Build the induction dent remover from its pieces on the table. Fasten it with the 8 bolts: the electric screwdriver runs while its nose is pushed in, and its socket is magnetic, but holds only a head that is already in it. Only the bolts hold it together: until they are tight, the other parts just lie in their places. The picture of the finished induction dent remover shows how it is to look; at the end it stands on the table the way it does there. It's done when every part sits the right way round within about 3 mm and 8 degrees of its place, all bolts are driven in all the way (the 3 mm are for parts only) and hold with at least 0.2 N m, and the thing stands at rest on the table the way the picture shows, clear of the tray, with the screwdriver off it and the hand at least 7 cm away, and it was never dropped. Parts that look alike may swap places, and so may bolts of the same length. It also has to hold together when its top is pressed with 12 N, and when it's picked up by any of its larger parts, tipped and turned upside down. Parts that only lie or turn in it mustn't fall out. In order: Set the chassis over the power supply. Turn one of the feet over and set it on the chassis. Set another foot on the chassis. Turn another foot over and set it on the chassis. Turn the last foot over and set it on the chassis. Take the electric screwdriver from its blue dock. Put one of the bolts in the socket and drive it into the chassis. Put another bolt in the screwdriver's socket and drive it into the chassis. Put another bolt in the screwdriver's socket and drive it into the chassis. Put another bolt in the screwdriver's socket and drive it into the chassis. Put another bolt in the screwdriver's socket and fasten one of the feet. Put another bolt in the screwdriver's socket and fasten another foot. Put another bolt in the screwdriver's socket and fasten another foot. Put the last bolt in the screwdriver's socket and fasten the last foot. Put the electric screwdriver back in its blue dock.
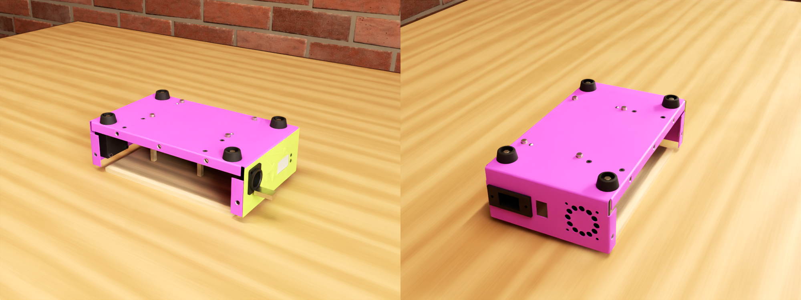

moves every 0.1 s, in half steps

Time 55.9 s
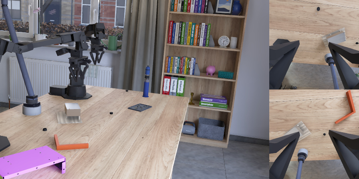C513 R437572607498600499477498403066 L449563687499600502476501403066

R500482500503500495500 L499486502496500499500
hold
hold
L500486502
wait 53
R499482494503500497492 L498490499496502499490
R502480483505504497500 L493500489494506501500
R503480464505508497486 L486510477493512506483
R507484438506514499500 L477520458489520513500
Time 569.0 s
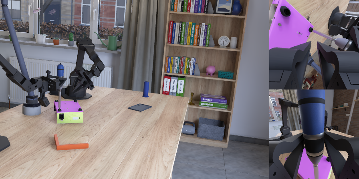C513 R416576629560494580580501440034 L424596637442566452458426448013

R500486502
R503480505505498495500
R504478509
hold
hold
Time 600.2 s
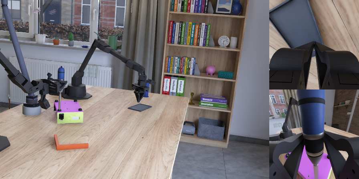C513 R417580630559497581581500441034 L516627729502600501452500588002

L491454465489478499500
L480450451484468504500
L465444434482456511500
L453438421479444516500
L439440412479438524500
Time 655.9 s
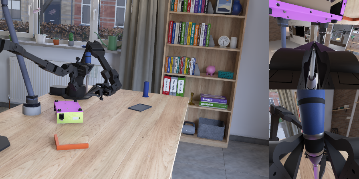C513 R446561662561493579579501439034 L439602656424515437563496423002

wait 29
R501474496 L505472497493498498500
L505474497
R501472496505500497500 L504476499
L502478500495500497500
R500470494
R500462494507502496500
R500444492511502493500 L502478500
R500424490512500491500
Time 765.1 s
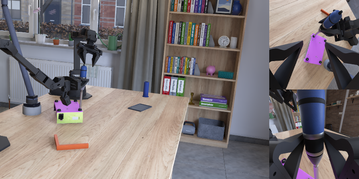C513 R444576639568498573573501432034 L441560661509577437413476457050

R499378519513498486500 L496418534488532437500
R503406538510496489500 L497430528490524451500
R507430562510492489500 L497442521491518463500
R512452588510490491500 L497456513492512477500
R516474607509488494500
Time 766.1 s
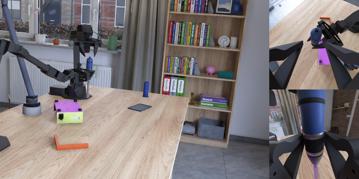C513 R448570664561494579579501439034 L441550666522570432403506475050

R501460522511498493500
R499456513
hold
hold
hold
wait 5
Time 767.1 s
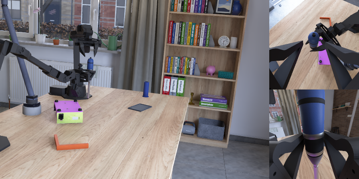C513 R448571666561494579579502439034 L441550666522570432403506475050

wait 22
L497480503
L500490498496500499500
L501500489
L503510481498498500500
L506522474498498500500
L506528468
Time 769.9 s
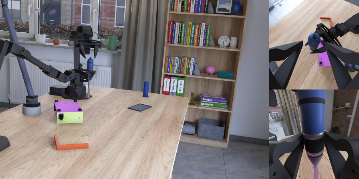C513 R448571667561493579579502439034 L442553663523570432404505474050

L507530463496500501500
L507530461
L505526464496498501500
L505518472
L501510479
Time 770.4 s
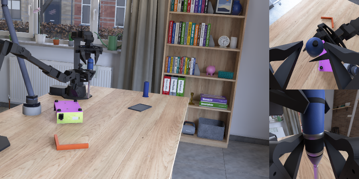C513 R448571667561493579579502439034 L444560657523570432404505473050

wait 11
L497490497
hold
hold
hold
hold
hold
hold
hold
hold
L497488497496500499460
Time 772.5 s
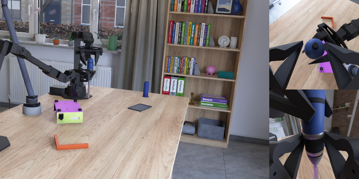C513 R448570667561493579579502439034 L444561656523570432404505473050

L497488497496500499460
L497488497496500499460
L496488499496500501460
L498490499
hold
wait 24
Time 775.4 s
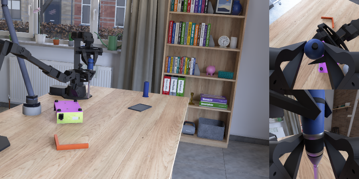C513 R448571667561493579579502439034 L444561656523570432404505472033

R497454503508498492518
hold
hold
R499458502
R499458502509500496500
R498462500 L498480499
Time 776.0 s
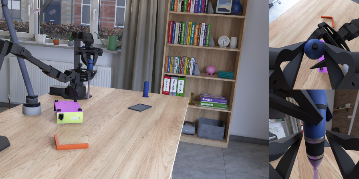C513 R448570667560493579580501440052 L444562656522570432404504472033

R498466500507500496500 L498478499493500498500
R498472500505500497500 L498476499
R498476500 L497472497491500498500
R492474494 L497470497
R485468483506500499500
R471468468
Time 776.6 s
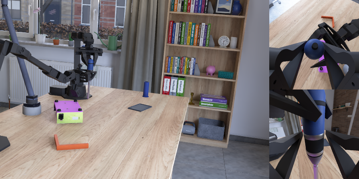C513 R447572666561494579579501439052 L444562656523570433404504472033

R459462452
R451458442
R445464437
R449466445
R458466457
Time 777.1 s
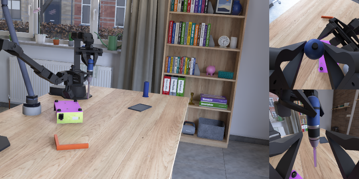C513 R440572656561494579579502439052 L444562656523570433404504472033

R470466472
hold
hold
hold
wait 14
R496466493 L504470499
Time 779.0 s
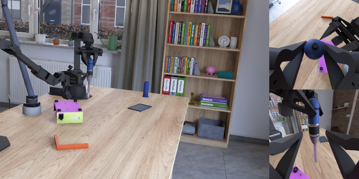C513 R438572653561493579579502439052 L444562656523570433404504472033

R506466482505502497500 L517466502491496498500
R519468468505506497500 L539464507491492496500
R534468448503512497500 L564462515493484496500
R550470428503518497500 L590458523493478496500
R562468408503522495500 L611458532493472496500
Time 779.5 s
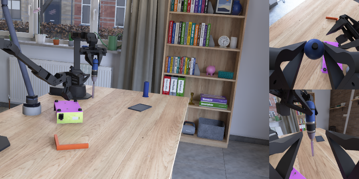C513 R443572647565495576576502435052 L452561659527571435406505465033

R568466392503526495500 L629456544491468496500
R570468377501528496500 L639456554491464496500
R566468368501530496500 L642456564490464494500
R561472363501530496500 L639456570492464494500
R556476360501532496500 L635456580492464494500
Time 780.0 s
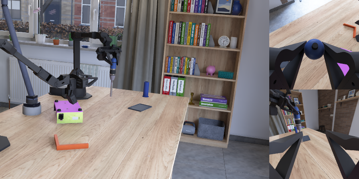C513 R456572624578497562562501422052 L478560671542570443417505445033

R551480355499532496500 L633454588492464494500
R546480355499532496500 L629452596494464493500
R539480352499532496500 L623452603494464493500
R532480354500532498500 L615452607494464493500
R521480353500532498500 L612452612494464493500
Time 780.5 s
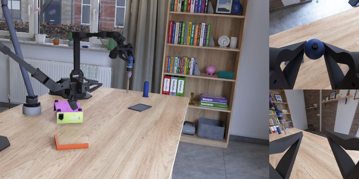C513 R466574596590499544544500410052 L502557690555570455433505426033

R516480356501532498500 L608452617494464491500
R508482360501532498500 L600452621496464491500
R505484371501530498500 L594452627496464491500
R501482386499526496500 L586450631496466491500
R498482408499520496500 L581450636496466491500
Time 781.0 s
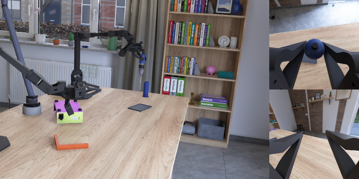C513 R468574571597501525525500403052 L520555715565570469453505412033

R495482431499514496500 L574450638496466491500
R495482456501510496500 L566452640498466490500
R496482474 L557454645498466492500
L549456648498466492500
R496478493 L542456652500464490500
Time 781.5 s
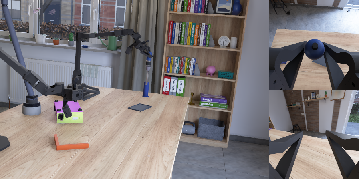C513 R468575564598502520520500402052 L532553743570570485475505403033

L536456654500464490500
L530456653500466490500
L522456655500466490500
L513456658500466490500
L504454656501466489500
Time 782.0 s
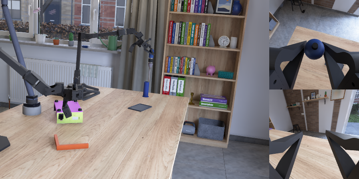C513 R468575564598502520520500402052 L537551773572570502498505400033

L497454651502468491500
L492464640502470491500
L488480627502474493500
L486488602502478491500
L485484574503484489500
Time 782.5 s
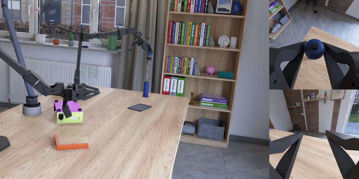C513 R468575564598502520520500402052 L535552799570570516517506402033

L484482545503490489500
L489478521
L490472509
hold
hold
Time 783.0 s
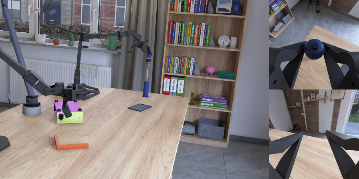C513 R468575564598502520520500402052 L534556803569570518520506402033

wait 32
L492454502
L492460502
L492472502
L492490502
L494506501
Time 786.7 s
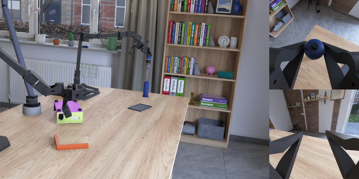C513 R468575564598502520520500402052 L534558803569570518520506402033

L498532500502500491500
L503554497
L503564497502500493500
L503566497
L505560495500502494500
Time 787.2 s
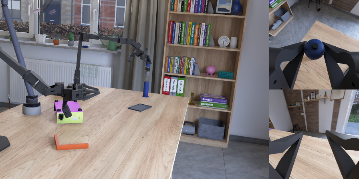C513 R468575564598502520520500402052 L534573803569570519520506402033

L505552495
L507536494
L505522497
L505510497
L505500497500500494500
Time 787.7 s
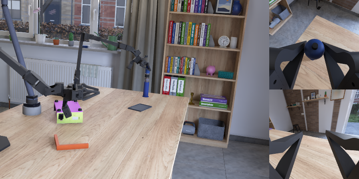C513 R468575564598502520520500402052 L534585802569570518520505402033

L505494497
L505490497501500496500
L503490497
hold
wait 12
L503488497501500496521
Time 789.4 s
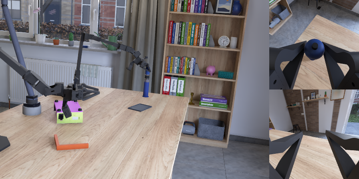C513 R468575564598502520520500402052 L535586802569570518520505402033

hold
hold
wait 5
L503486495
L497474495
L490462494
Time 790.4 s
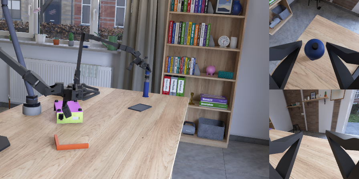C513 R468575564598502520520500402052 L535586802569570518520505402054

L482450494500500494500
L474434494
L464426495
L456424497502498493500
L454426497
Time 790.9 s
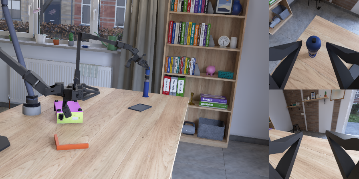C513 R468575564598502520520500402052 L530580801569570518520505402054

L456432499
L462442497
L471452499
L480460501
hold
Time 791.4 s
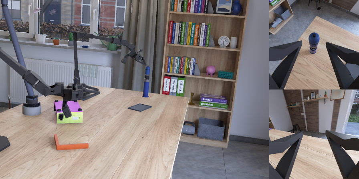C513 R468575564598502520520500402052 L524574800569570518520506402054

hold
hold
hold
hold
hold
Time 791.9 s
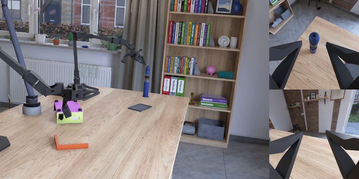C513 R468575564598502520520500402052 L523573800569570518520505402054

hold
hold
hold
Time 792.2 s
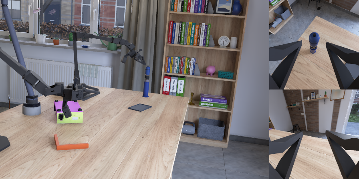C513 R468575564598502520520500402052 L523573800569570518520505402054

hold
hold
hold
hold
hold
hold
hold
hold
hold
hold
hold
hold
hold
hold
hold
hold
hold
hold
hold
hold
hold
hold
hold
hold
hold
hold
hold
hold
hold
hold
hold
hold
hold
L497474503
done
